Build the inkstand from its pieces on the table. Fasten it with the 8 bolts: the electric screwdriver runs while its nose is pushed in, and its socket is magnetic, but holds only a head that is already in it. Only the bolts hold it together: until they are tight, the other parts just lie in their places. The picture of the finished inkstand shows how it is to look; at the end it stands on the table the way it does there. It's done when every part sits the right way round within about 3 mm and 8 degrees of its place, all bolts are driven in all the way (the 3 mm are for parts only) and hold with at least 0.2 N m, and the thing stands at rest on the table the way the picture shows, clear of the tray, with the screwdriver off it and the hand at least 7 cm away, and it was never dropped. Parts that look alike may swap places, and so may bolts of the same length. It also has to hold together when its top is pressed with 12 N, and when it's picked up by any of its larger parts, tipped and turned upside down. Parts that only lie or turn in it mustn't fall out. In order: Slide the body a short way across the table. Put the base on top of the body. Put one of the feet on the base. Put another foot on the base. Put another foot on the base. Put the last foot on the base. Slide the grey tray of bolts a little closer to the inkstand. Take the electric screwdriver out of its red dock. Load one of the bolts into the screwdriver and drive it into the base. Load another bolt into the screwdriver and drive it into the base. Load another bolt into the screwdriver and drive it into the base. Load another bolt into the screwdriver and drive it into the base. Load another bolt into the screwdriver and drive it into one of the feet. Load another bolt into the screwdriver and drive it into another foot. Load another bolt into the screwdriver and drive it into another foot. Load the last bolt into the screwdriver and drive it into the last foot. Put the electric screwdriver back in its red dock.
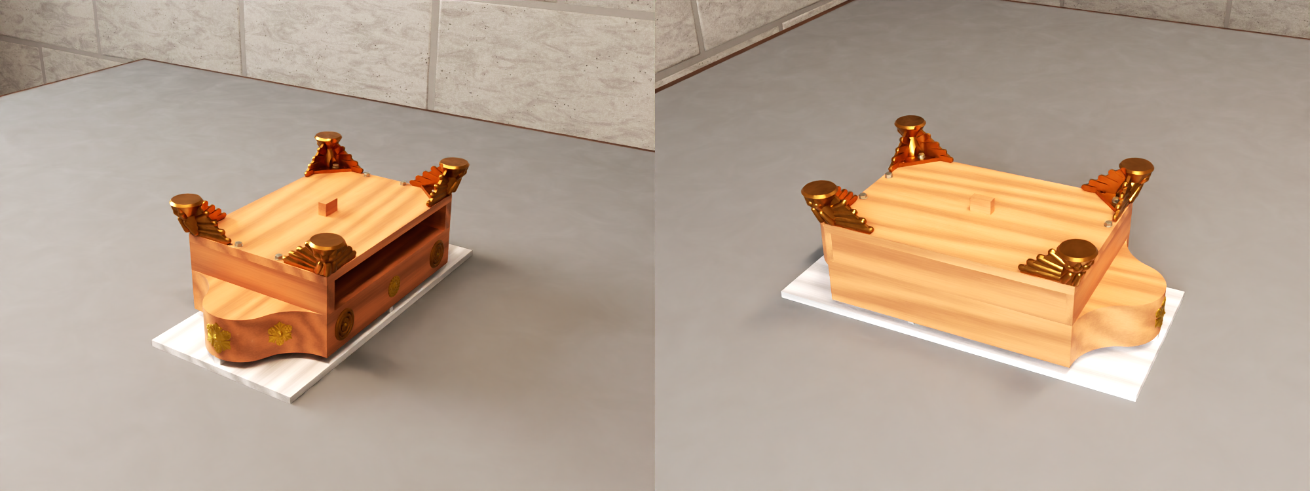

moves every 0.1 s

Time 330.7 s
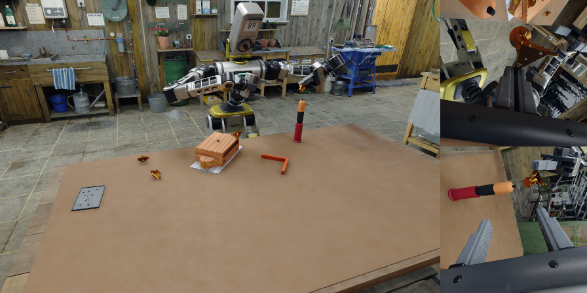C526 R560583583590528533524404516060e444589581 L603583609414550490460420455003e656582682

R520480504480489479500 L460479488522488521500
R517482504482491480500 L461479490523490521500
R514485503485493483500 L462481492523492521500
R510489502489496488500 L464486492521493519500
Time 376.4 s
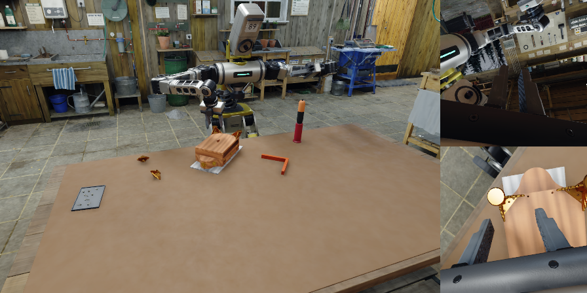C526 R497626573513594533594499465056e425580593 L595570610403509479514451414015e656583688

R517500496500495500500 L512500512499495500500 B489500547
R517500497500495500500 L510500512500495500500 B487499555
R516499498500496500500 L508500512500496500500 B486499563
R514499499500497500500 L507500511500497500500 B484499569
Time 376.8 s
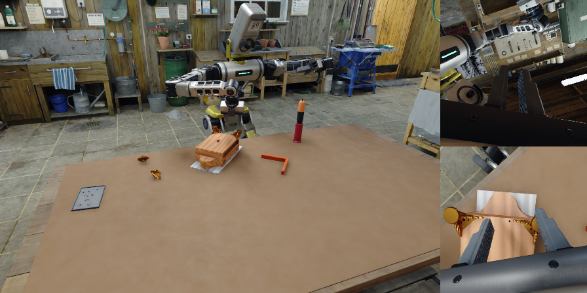C526 R520626575505593535599499488056e445580578 L606570634410509456534450420015e647578724

R513500500500497500500 L506500510500497500500 B483499574
R511500501499497500500 L504500509500497500500 B482499577
R508500501499498500500 L502500507500498500500 B482498579
R505500501 L501500504 B482498579
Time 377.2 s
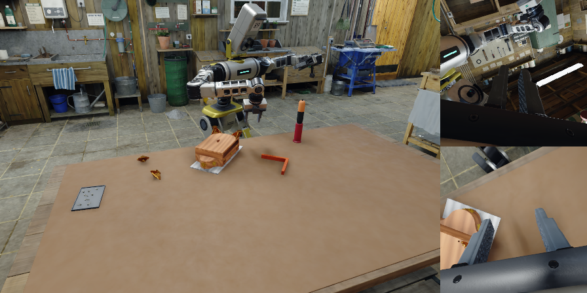C526 R544626585495594535599500515056e472580568 L611570665425509434554450432015e626575762

R502500500500499500500 B482499577
R499500499 B483499574
R497500499500501500500 L500500498 B484499569
R494500497500502500500 L499500494500501500500 B486499563
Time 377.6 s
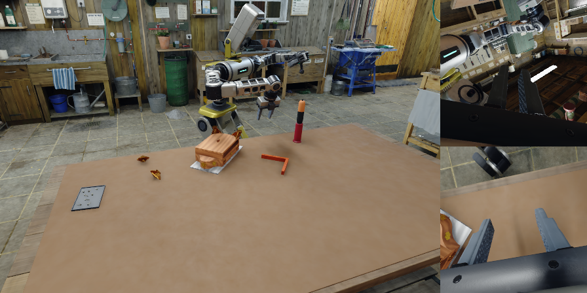C526 R560626598488594533593500536056e494580566 L609570690441509420567450445015e601575790

R492500496500503500500 L499500491500503500500 B487499555
R490500494500503500500 L500500489500504500500 B489500547
R488501493500503500500 L500500487500504500500 B492500537
R486501492500504500500 L501500486500504500500 B494500526
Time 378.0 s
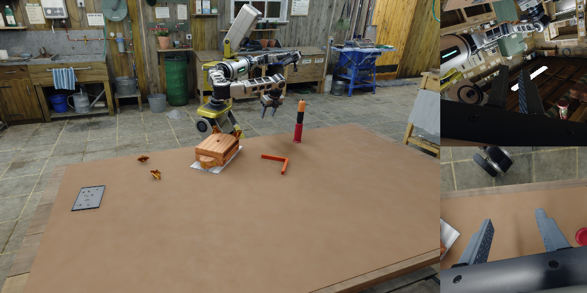C526 R564626604485594531590500544056e503580566 L605570700447509415571450450015e588578800

R485501491500505500500 L501500483500504500500 B497500515
R484500490501505500500 L500500483500505500500 B497500507
R488500493501504500500 L501500487 B491500510
R497500498500501500500 L500500496 B479499522
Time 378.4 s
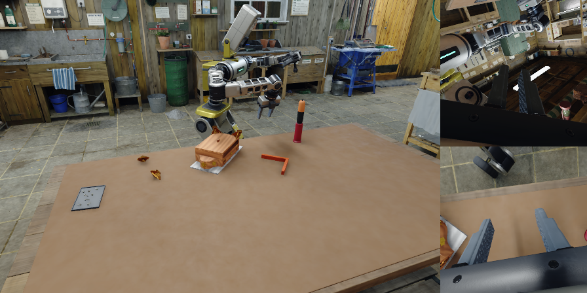C526 R559627604486593533591499541056e498580566 L603570699446509416570451449015e589583798

R506498506499497500500 L498499509500498500500 B466499536
R513498511500495500500 L498499518500496500500 B455498547
R515499513500495500500 L497500520500495500500 B446498557
R514500512500496499500e520498505 L496500517500495499500 B440497564
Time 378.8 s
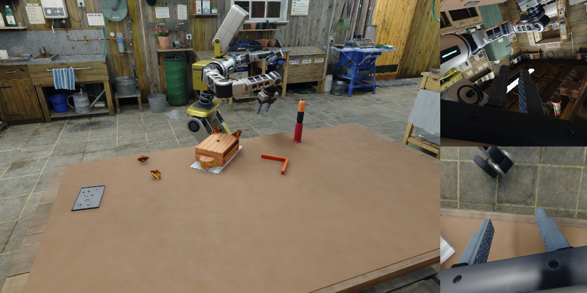C526 R559626625479593529580500560056e505581575 L581570727464509407579451465015e552579819

R511500511500496499500 L496499514500496499500e481491509 B436496568
R507500508e511498504 L497499510500497500500 B435495569
R503501504500499500500 L498500504 B437496567
R501499500 B441497563
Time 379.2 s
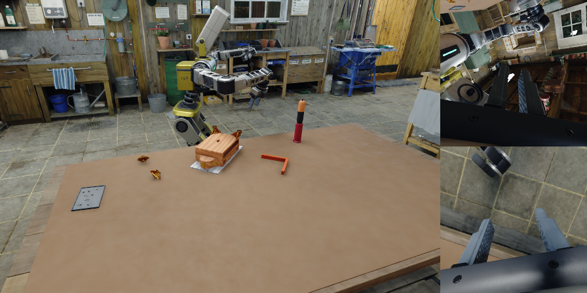C526 R548626650473594523564499577056e508580589 L545569755488509401585450485015e493576836

R498500497500501500500 L502501496500501500500 B448497557
R496500492500502500500 L505501492500502500500 B456497548
R495501487500503500500 L507500488500504500500 B467498536
R493501483500504500500 L509500485500505500500 B478500523
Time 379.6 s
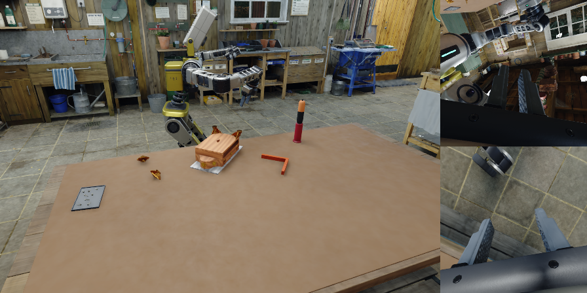C526 R536626658472594520556499583056e503580595 L523569762497509400586450493015e459579840

R492501482500505500500 L511501484500505500500e527510497 B490500510
R490501481500506500500 L512500483500506500500 B493500496
R489501480500506501500 L512500481500506500500 B486500483
R487500480500506501500 L509500481500506500500 B473501471
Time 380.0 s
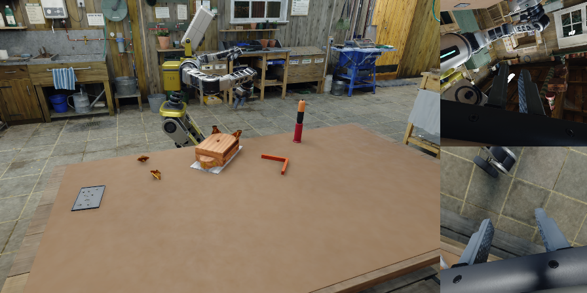C526 R525626648473594523565500576056e489579589 L524570752486509401585450483015e467584837

R486499482500506500500 L506499482500505500500 B460502460
R486499483500506499500 L505499482500505500500 B450502450
R487499484500505500500 L504500483500505500500 B443503443
R488499487500504500500 L503499485500504500500 B438503437
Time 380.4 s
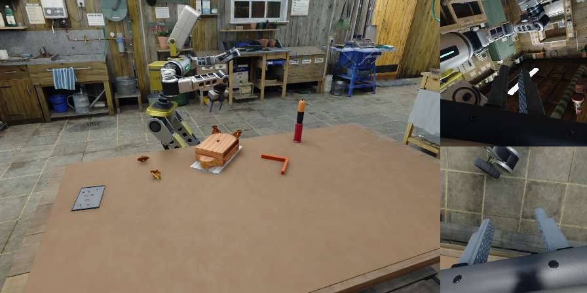C526 R486626629480594529581499559056e441579581 L509570732463509407579450464015e475587827

R491500491500503500500 L502500489500503500500 B435504434
R493500494500502500500 L501500492 B434504433
R496500498 L501500496 B436504435
R500500501 L501500501 B441504439
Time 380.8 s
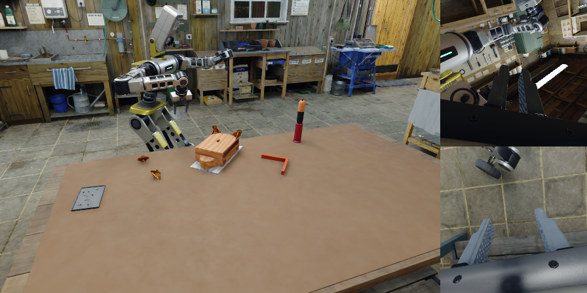C526 R438626622487594533592499539056e382579585 L484569716444509418569450448015e473588816

R504500503500499500500 L501500504500499500500 B447503445
R509500505500498500500 L501501508500498500500 B455502453
R512500506500497500500 L501501512500497500500 B466501464
R515500507500496501500 L503500515500496500500 B477501476
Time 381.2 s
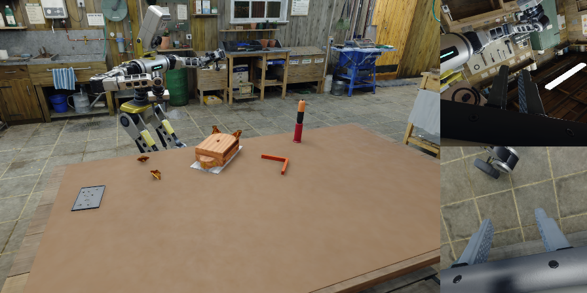C526 R412626625490594534595499530056e348579594 L466570715436509423564450441015e465587814

R518501508500495501500 L504500517500495500500 B489500488
R518501508500495500500 L503501517500495500500 B501500494
R513500506500496500500 L502501512500497500500 B512500489
R503500501500499500500 L502501502500500500500 B522500477
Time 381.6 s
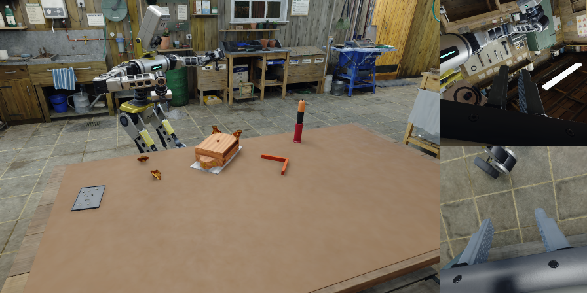C526 R417626626489594533594499533056e352580594 L469570717438509422565450443015e462585818

R492501495500503500500 L500500491500503500500 B531499464
R486501493500505500500 L499500484500504500500 B539498454
R485501494500505500500 L499500483500505500500 B547497445
R485500496500504500500 L498500486500505500500 B554497437
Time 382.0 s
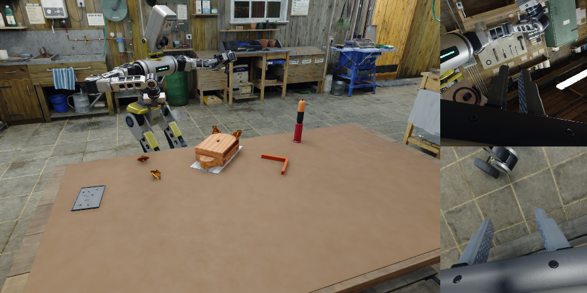C526 R411626609497594535599499513056e343580591 L481569688423509436552450431015e491587791

R487500497500504500500 L498501488501504500500 B560496431
R489500499500503500500 L498500490501503500500 B564496426
R491500499501503500500 L498500491500502500500 B567495423
R493500500 L497500494500502500500 B569495421
